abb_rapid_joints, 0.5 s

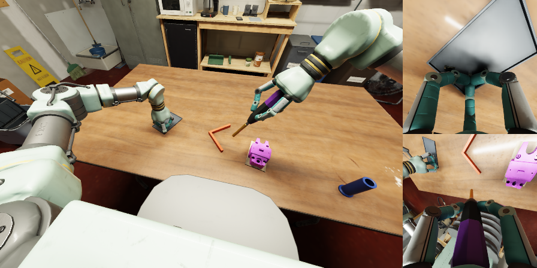R joints 97 41 -77 103 -91 98 -18, 451 -91 270, -13 50 -85, -63 -71 -32, 26, tips 0 -19 145, 20 12 146, -17 11 146. L joints 83 47 -100 87 -120 89 -18, 535 317 2, 0 0 -100, 85 -53 0, 1, tips 0 9 130, 7 -4 130, -7 -4 130. Torso joints 289. Base. Camera 101 17 559, 61 14 -78, 22 -98 0
T_ROB_R: MoveAbsJ [96.7,41.4,-76.9,103.1,-90.9,97.8,-17.6], vmax, fine, tool0;
T_ROB_R: g_MoveTo 25.7;
T_ROB_R: Set_thumb [0.0,-19.5,145.5];
T_ROB_R: Set_index [19.9,11.6,145.9];
T_ROB_R: Set_middle [-17.0,10.7,145.8];
T_ROB_L: MoveAbsJ [83.1,47.4,-100.0,86.5,-120.0,88.9,-18.1], vmax, fine, tool0;
T_ROB_L: g_MoveTo 0.6;
T_ROB_L: Set_thumb [0.0,8.8,130.5];
T_ROB_L: Set_index [7.0,-4.0,130.4];
T_ROB_L: Set_middle [-6.9,-4.0,129.9];
Set_torso [289.1];
Set_base [0.0,0.0,0.0];

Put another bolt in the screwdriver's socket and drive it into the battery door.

T_ROB_R: MoveAbsJ [96.8,41.4,-76.9,103.2,-90.9,97.9,-17.6], vmax, fine, tool0;
T_ROB_R: g_MoveTo 10.7;
T_ROB_R: Set_thumb [2.0,2.6,133.5];
T_ROB_R: Set_index [-17.1,-8.4,116.9];
T_ROB_R: Set_middle [14.0,-2.3,124.8];
T_ROB_L: MoveAbsJ [83.7,47.5,-100.0,86.7,-119.9,89.4,-18.2], vmax, fine, tool0;
T_ROB_L: g_MoveTo 0.3;
T_ROB_L: Set_thumb [0.0,8.7,130.3];
T_ROB_L: Set_index [5.5,-3.4,128.8];
T_ROB_L: Set_middle [-5.1,-3.3,129.5];
Set_base [0.0,-0.1,0.0];
